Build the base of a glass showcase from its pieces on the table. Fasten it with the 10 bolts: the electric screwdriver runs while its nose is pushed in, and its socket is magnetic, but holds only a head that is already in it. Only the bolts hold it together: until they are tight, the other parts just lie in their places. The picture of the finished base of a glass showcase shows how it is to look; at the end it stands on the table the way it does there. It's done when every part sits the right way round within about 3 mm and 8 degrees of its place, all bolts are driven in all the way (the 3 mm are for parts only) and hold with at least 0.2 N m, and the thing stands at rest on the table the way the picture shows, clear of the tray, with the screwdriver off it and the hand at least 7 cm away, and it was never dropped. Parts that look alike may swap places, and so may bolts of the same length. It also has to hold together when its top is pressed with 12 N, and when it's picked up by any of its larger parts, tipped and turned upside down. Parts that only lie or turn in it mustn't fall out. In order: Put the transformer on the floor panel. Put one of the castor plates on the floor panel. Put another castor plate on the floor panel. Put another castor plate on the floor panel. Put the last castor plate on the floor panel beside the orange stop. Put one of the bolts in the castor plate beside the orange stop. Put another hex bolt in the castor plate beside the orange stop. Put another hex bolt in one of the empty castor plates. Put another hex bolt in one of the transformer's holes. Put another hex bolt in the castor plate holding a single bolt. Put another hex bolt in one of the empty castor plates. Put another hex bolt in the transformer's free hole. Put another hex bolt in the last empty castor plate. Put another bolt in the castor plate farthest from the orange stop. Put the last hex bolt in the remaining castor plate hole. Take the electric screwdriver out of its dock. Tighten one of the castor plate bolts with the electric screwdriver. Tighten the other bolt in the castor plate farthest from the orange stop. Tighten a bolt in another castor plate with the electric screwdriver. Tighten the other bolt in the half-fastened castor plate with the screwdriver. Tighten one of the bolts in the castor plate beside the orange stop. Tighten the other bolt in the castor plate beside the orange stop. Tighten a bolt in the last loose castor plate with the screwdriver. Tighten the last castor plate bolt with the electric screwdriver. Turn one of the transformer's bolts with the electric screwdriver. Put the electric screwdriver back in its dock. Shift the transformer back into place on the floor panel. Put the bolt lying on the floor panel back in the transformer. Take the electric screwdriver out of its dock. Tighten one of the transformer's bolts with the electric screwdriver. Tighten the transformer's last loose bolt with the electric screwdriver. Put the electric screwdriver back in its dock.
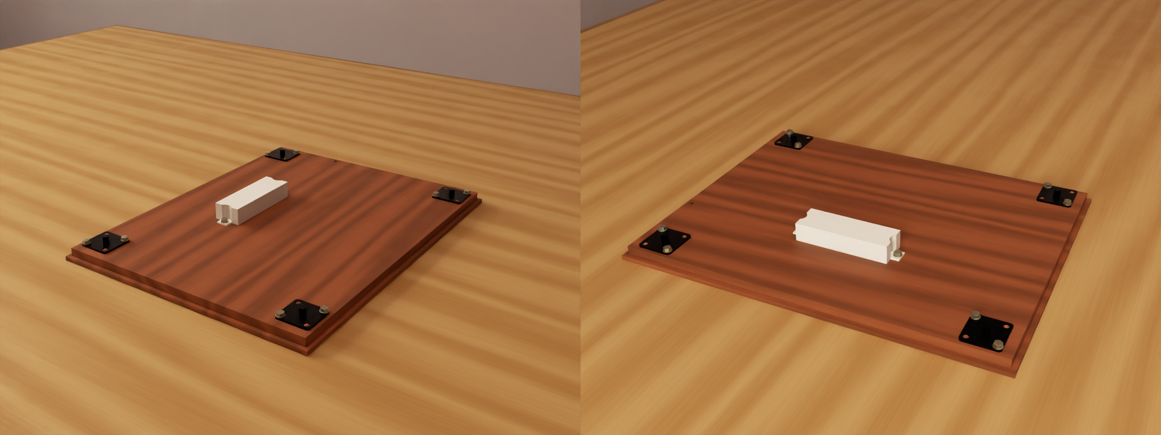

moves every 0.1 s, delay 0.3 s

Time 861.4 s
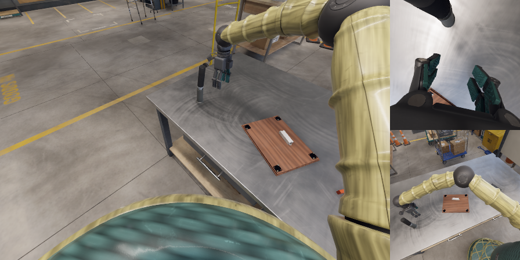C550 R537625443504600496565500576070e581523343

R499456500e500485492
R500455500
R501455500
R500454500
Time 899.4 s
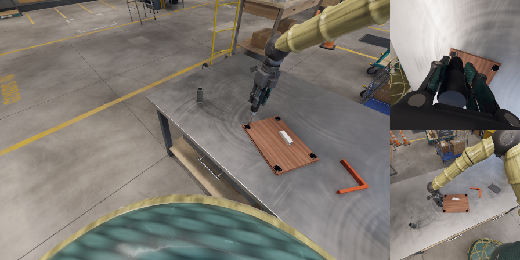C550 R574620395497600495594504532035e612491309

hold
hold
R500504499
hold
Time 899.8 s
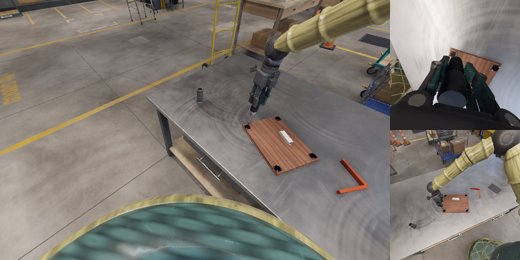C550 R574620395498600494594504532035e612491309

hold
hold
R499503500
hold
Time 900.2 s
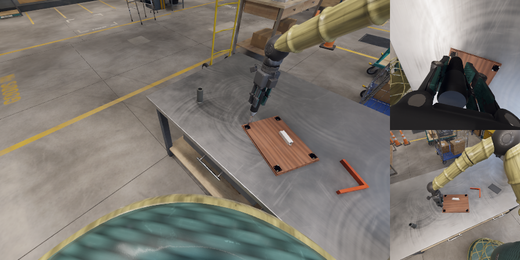C550 R574620395497600495594504532035e612491309

hold
R500504499
hold
hold
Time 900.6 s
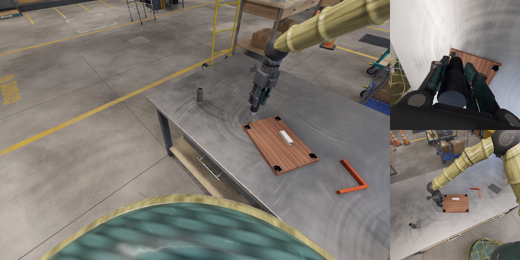C550 R574620396498600494594504532035e612491309

R499504500
hold
hold
R500504499
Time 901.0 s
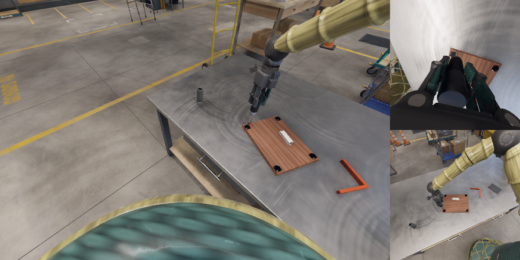C550 R574621395497600495594504532035e612491309

hold
hold
R499505500
R499504499
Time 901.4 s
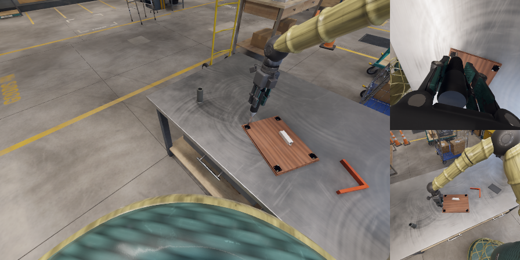C550 R574621395498600495594504532035e612491309

R499504499
hold
hold
hold
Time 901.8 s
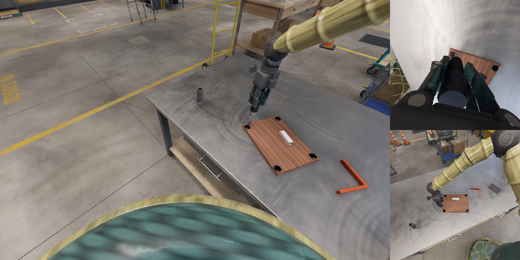C550 R574621396498600495594503533034e611491309

hold
hold
hold
hold
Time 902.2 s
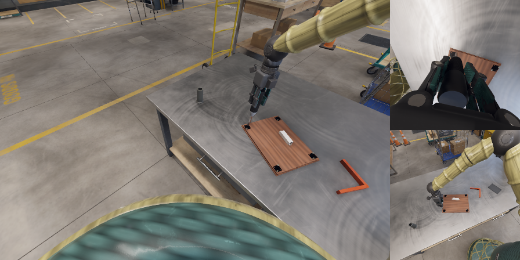C550 R574621396498600495595503533034e611491309

hold
hold
hold
hold
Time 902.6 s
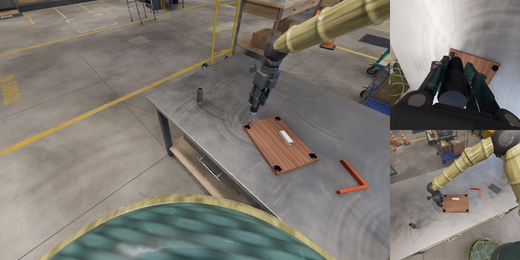C550 R574621396498600495595503533034e611491309

hold
hold
hold
hold
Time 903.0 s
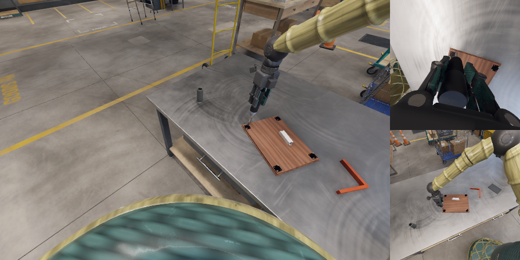C550 R574621396498600495595503533034e611491309

hold
hold
hold
hold
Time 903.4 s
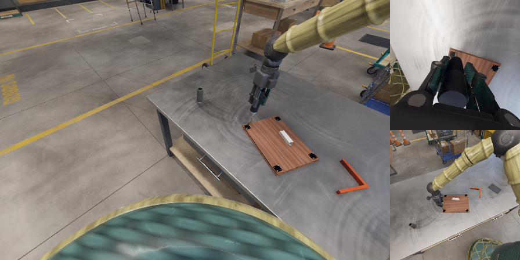C550 R574621396498600495595503533034e611491309

hold
hold
hold
hold
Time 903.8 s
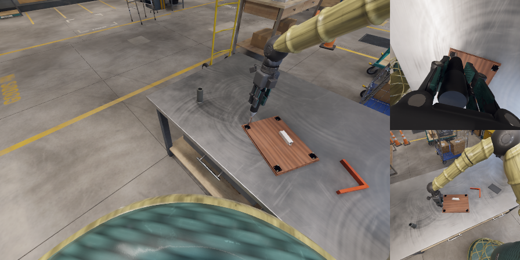C550 R574621396498600495595503533034e611491309

hold
hold
hold
hold
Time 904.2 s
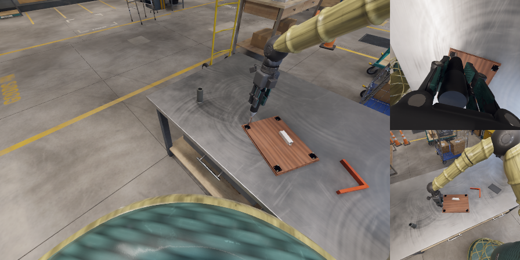C550 R574621396498600495595503533034e611491309

hold
hold
hold
hold
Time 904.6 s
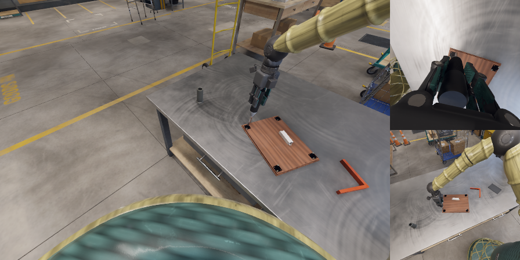C550 R574621396498600495595503533034e611491309

hold
hold
hold
hold
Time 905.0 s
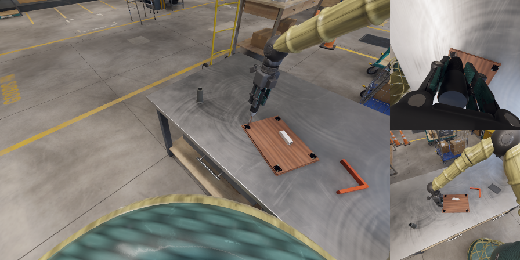C550 R574621396498600495595503532034e611491309

hold
hold
hold
hold
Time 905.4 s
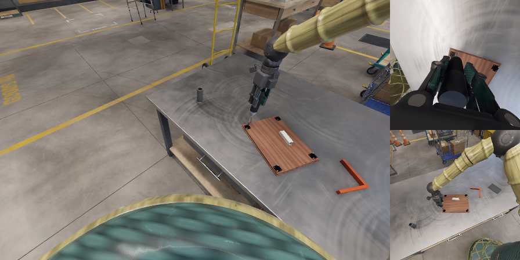C550 R574621396498600495595503532034e611491309

hold
hold
hold
hold
hold
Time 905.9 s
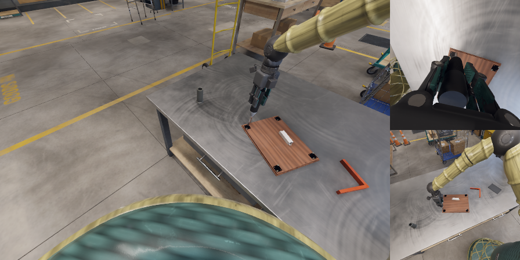C550 R574621396498600495595503532034e611491309

hold
hold
hold
R500502499
R502501500498501504500
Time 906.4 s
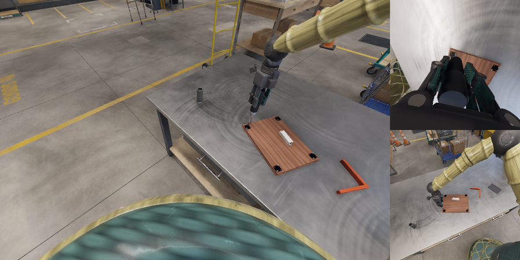C550 R574621396498600495595503532034e611491309

R506500501497501506500
R511501503496500510500
R516503504495500513500
R519504504495501515500
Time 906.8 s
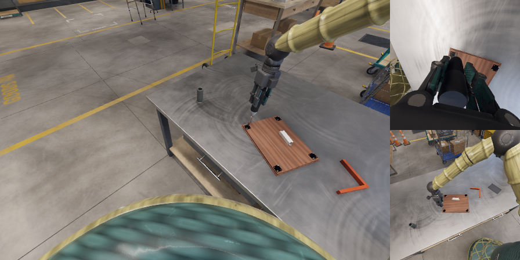C550 R575620396496600494595505532034e612491309

R520506505495501515500
R519507505495501515500
R518508506495501514500
R515507505495501512500
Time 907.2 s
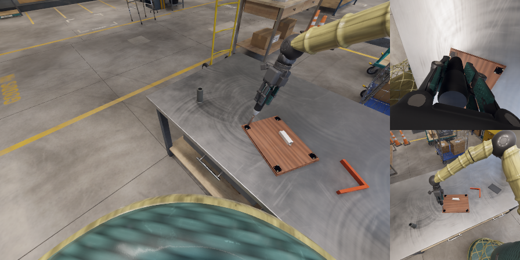C550 R583621398478597488592525530034e627501307

R512506504497500510500
R507501502498500506500
R502495500e506506497
R499488500500500500500
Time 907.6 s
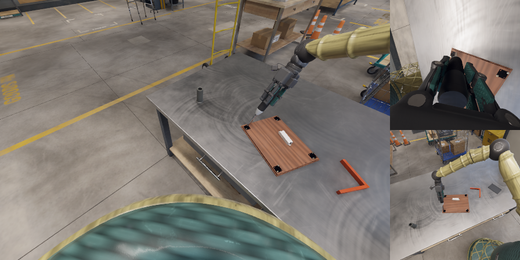C550 R590624401459589481585545527034e639516307

R498484499
R493484497502500497500
R484488493503500491500
R473489488505499486500
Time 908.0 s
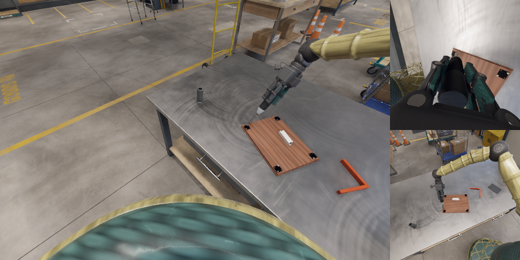C550 R592621401456588480584548526034e642519307

R463488483506499481500
R462488481507499479500
R465491483506499481500
R475495487504499486500
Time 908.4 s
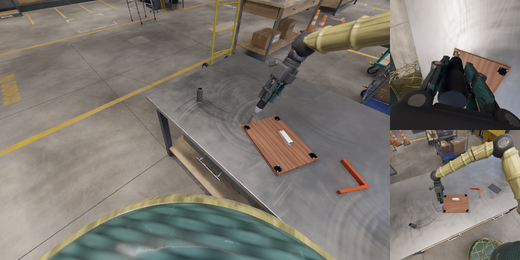C550 R583617397470594486590533529034e636508304

R486498493502500492500
R495499497501500497500
R498499498
R499498499
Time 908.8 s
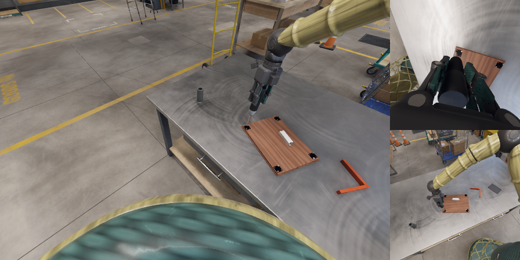C550 R571614391495600494595506532034e614488304

hold
hold
hold
hold
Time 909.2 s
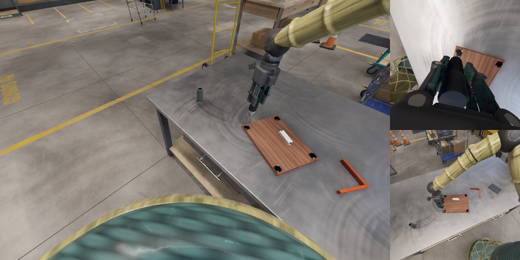C550 R570614390497600494595505532034e611486304

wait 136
R500498499
R501498497
R502499496
R502500496e505501498
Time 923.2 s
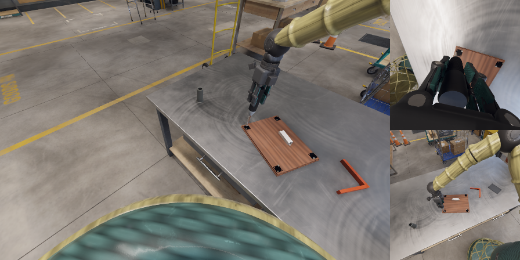C550 R570614390497600494595505532034e611486304

R501501497
R500502498
R499503499
R499503499
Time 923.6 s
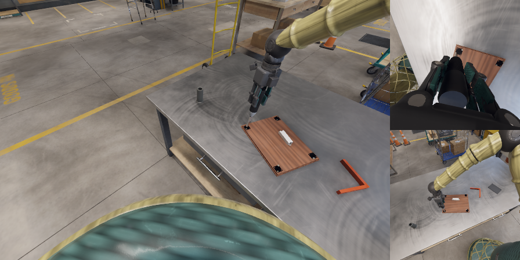C550 R571615389497600494595505532034e612486303

R500503498
R500503499
R499502499
R499502500
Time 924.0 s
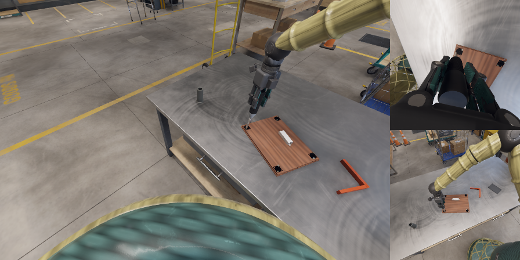C550 R571617388497600494595505532034e612487304

R500501500
R500500500
R500501499
hold
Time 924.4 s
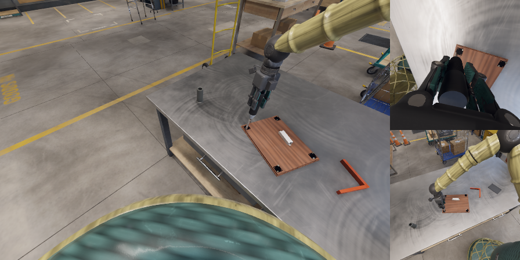C550 R571618388497600494595505532034e612487305

R500502499
hold
R501502499
hold
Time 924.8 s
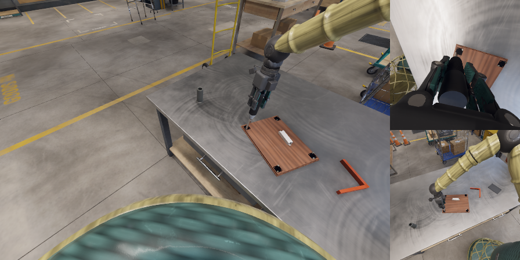C550 R571618388497600494595505532034e612487305

R500503499
hold
R500504499
R500504499
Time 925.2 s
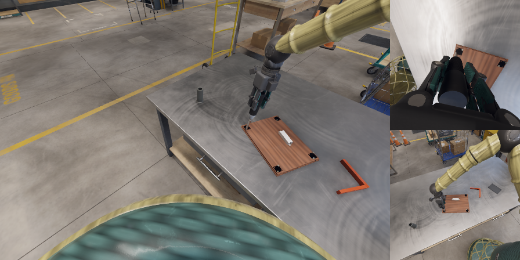C550 R571619388496600495595505532034e612487304

R500504500
R500504500
R500504500
R500504500
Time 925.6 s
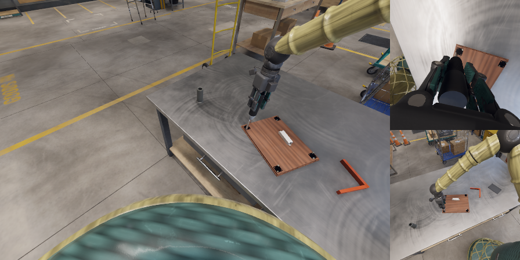C550 R571619388497600495595505532034e612487305

hold
hold
hold
hold
